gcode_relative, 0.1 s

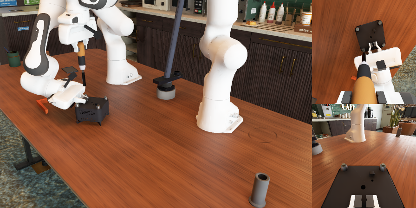R 451 -55 854, -59 77 -25, 79 61 0, 5. L 422 -93 1073, 1 -3 -100, 92 39 0, 34. Camera 975 980 1368, -61 -66 -43, -74 67 1

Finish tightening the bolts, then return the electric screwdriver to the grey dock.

T1 G91 G1 X0.0 Y0.0 Z0.0 A0.0 B0.0 C0.0 S7.7
T2 G91 G1 X0.0 Y0.0 Z0.0 A0.0 B0.0 C0.0 S27.7
